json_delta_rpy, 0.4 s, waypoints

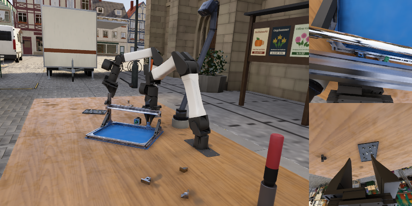R 306 -402 116, 32 -11 -94, 33 94 0, 56. L 205 11 39, 4 7 -100, 75 -66 -2, 13. Camera 655 1112 408, -39 -90 -21, -92 39 5

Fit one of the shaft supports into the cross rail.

{"right": {"position": {"x": -0.4, "y": 0.3, "z": -0.3}, "rotation": {"roll": 0.1, "pitch": 0.1, "yaw": 0.0}}, "left": {"position": {"x": -0.1, "y": 0.4, "z": -2.1}, "grip": 0.11}}
